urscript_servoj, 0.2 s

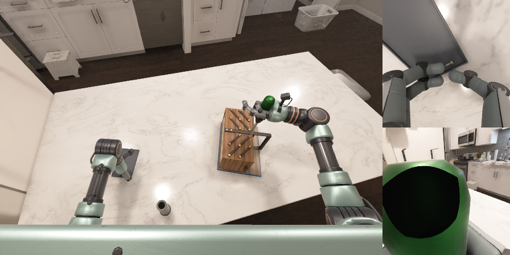R joints 9 29 88 116 -71 9, 541 -193 324, 34 94 -1, 94 -34 -1, 0, tips 0 7 136, 12 -30 59, -12 -31 60. L joints -5 10 98 4 -97 50, 376 316 20, -7 11 -99, -65 -76 -4, 6, tips 0 12 130, 12 -11 130, -12 -11 131. Torso joints 796. Base. Head 0 56. Camera 125 -1 785, 56 0 -83, 0 -100 0
servoj([0.1578, 0.5085, 1.5385, 2.0194, -1.2478, 0.1500]) # right
rq_move(255) # right
set_thumb([0.000, 0.007, 0.136]) # right
set_index([0.012, -0.030, 0.059]) # right
set_middle([-0.012, -0.031, 0.060]) # right
servoj([-0.0857, 0.1752, 1.7055, 0.0669, -1.6882, 0.8747]) # left
rq_move(243) # left
set_thumb([0.000, 0.012, 0.130]) # left
set_index([0.012, -0.011, 0.130]) # left
set_middle([-0.012, -0.011, 0.131]) # left
set_torso([0.796])
set_base([0.000, 0.000, 0.0000])
set_head([0.0010, 0.9769])

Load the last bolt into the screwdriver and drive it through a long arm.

servoj([0.1551, 0.5104, 1.5395, 2.0135, -1.2485, 0.1511]) # right
set_thumb([0.000, 0.013, 0.133]) # right
set_index([0.008, 0.012, 0.021]) # right
set_middle([-0.008, 0.011, 0.020]) # right
set_index([0.012, -0.010, 0.129]) # left
set_base([0.000, 0.000, -0.0001])
set_head([0.0010, 0.9786])
